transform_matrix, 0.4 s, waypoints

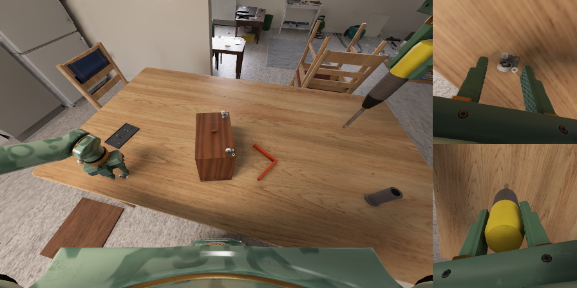R 447 -388 441, -1 9 -100, 99 13 0, 37. L 398 401 30, 0 1 -100, 41 -91 -1, 42. Base. Head 0 54. Camera 147 0 586, 59 0 -81, 0 -100 0
right matrix: -0.132 0.991 -0.009 0.447 0.987 0.133 0.091 -0.388 0.091 0.003 -0.996 0.441; gripper: 0.037
left matrix: 0.914 0.407 -0.004 0.398 0.407 -0.914 0.005 0.401 -0.001 -0.006 -1.000 0.030; gripper: 0.042
base: 0.000 0.000 0.000
head: 0.000 0.941

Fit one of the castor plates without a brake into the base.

right matrix: -0.131 0.991 -0.013 0.447 0.987 0.132 0.090 -0.388 0.091 -0.001 -0.996 0.442; gripper: 0.000
left matrix: 0.914 0.405 -0.004 0.398 0.405 -0.914 0.004 0.401 -0.002 -0.006 -1.000 0.022; gripper: 0.036
head: 0.000 0.939
